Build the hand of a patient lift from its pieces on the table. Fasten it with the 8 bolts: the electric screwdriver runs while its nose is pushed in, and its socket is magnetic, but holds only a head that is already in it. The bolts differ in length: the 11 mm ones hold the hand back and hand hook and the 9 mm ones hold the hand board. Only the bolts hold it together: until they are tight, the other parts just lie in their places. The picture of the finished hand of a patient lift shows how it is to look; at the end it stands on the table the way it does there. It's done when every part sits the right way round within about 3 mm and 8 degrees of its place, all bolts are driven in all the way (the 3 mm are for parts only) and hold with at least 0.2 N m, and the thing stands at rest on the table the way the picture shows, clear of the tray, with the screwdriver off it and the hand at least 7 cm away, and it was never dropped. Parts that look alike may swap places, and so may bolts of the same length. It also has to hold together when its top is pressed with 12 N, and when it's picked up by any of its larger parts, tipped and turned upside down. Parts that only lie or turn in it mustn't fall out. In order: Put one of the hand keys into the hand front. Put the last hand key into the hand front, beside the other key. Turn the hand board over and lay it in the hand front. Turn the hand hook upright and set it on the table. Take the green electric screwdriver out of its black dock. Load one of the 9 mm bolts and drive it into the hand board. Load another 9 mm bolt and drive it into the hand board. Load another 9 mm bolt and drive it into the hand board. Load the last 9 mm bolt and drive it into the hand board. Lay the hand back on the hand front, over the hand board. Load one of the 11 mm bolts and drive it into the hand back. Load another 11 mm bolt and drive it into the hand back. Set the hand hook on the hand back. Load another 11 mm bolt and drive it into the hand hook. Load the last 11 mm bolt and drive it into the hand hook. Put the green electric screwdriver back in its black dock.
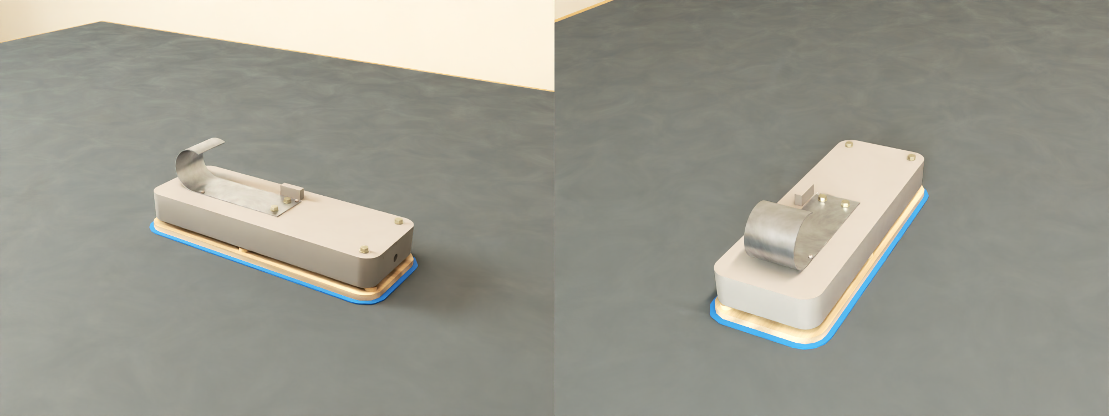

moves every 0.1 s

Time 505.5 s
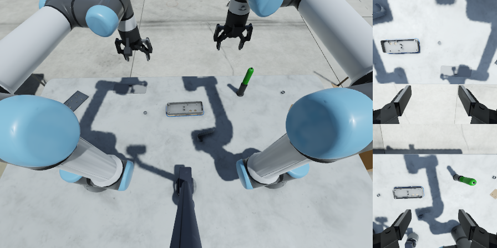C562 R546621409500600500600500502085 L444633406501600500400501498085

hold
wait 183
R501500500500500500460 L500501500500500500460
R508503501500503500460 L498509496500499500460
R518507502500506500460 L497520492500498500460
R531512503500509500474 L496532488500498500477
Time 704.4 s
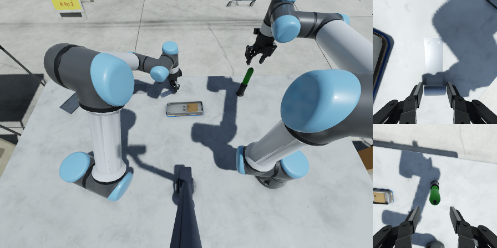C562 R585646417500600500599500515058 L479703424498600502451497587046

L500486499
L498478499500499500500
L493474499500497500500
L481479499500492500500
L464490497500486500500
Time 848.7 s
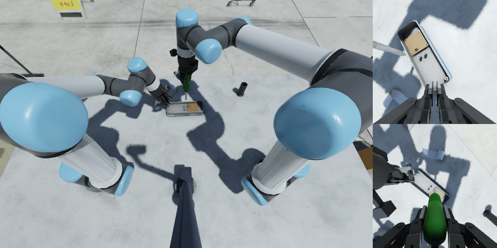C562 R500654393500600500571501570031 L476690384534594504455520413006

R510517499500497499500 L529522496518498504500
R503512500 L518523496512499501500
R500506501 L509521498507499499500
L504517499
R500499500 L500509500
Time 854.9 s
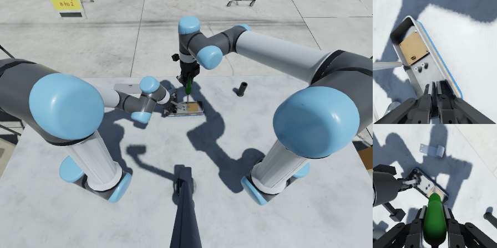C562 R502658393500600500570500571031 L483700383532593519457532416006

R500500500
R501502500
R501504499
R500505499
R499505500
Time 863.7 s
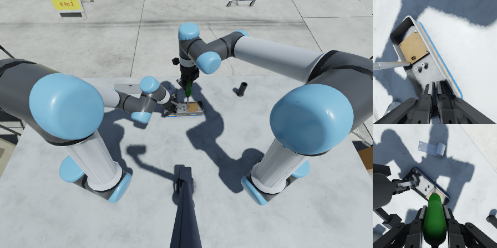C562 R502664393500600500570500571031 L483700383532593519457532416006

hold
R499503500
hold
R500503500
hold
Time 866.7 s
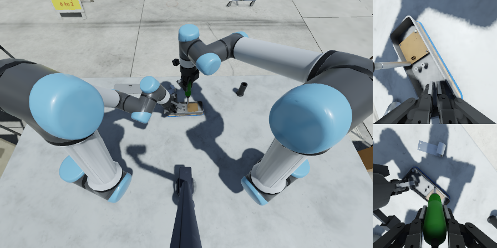C562 R502665393500600500570500571031 L483700383532593519457532416006

hold
hold
hold
hold
R500503500
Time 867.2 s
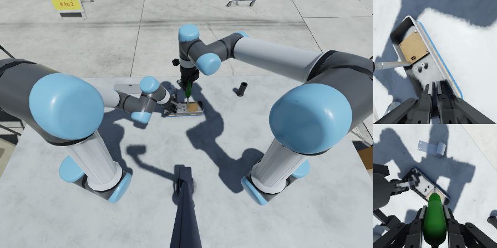C562 R502665393500600500570500572031 L483700383532593519457532416006

hold
R500503500
R499504500
hold
hold
hold
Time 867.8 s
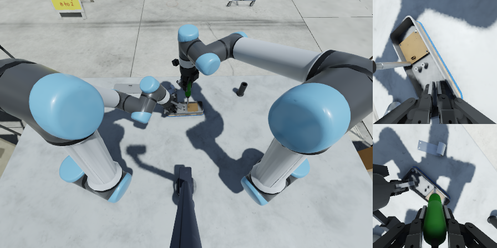C562 R501666394501600500570500572031 L483700383532593519457532416006

R500504500
R500505499
hold
hold
R500506500
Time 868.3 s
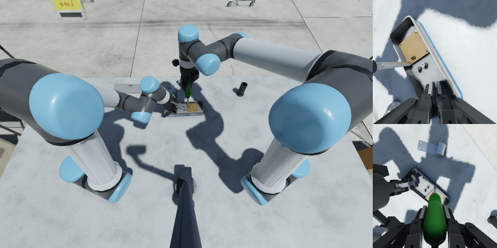C562 R501666393501600500570500572031 L483700383532593519457532416006

hold
R500499500
hold
hold
hold
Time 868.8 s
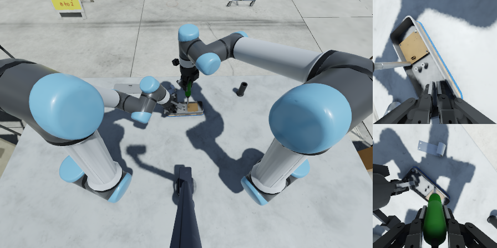C562 R502665393501600500570500572031 L483700383532593519457532416006

hold
hold
hold
hold
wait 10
L500503500
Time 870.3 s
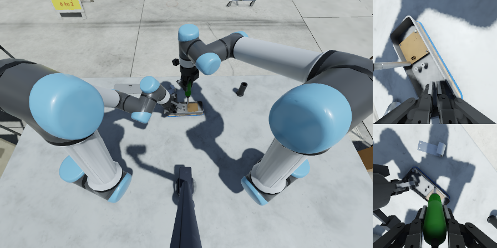C562 R502665393501600500570500572031 L483700383532593519457532416006

R500502499 L500506499
R500501499 L500507499
R500500499 L500505500
R500499500
R500497500
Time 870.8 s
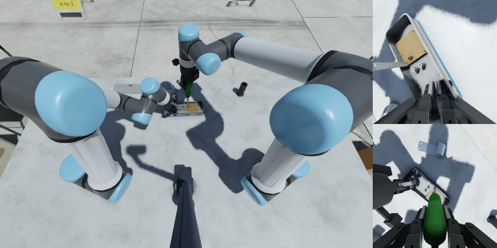C562 R502665393501600500570500572031 L483702383532593519457532416006

R500493500
R500488500 L500500500
R500480499 L500491500
R500477499 L499481500
R500477500500500499500 L492474502499497500500
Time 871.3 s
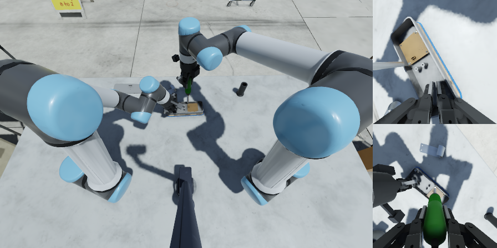C562 R502659393500600500570500571031 L483700383532593519457532416006

R500481500 L482475504498493501500
R500488500 L466484505497488502500
L452494507496484502500
L447499509496482501500
L446500510496481502500
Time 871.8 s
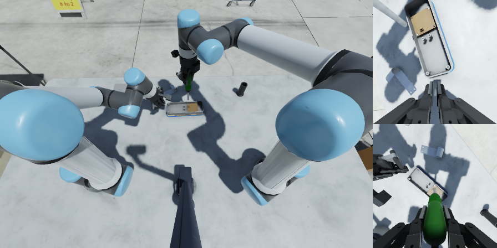C562 R502653393501600500570500571031 L464691386526594521477527406006

L446500510495481502500
L446501511495481502500
L446501511496481502500
L445502510496481502500
L446503509495481502500
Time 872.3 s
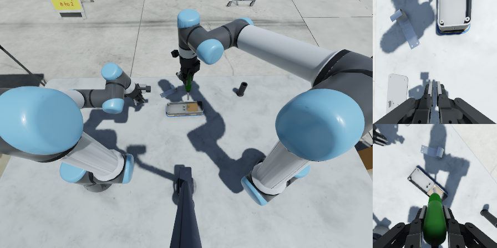C562 R502653393501600500570500571031 L434691392517596521511519403006

L448503509495481502500
L448502509496481502500
L446502509496481502500
L446502510496481502500
L447502512496481502500
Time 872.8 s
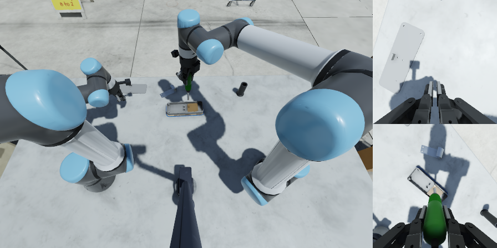C562 R502653393501600500570499571031 L406693396509598517544512411006

L445503512496481501500
L445502510496481501500
L444500510496481501500
L446498511496481501500
L448498511496481501500
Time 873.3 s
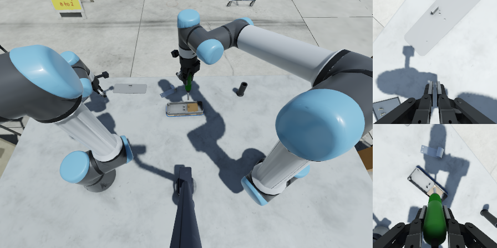C562 R502653393501600500570499571031 L376693402504599512573505432006

L449498511496482501500
L448499511496482501500
L447500510496482501500
L447500509496482501500
L446500508496482500500
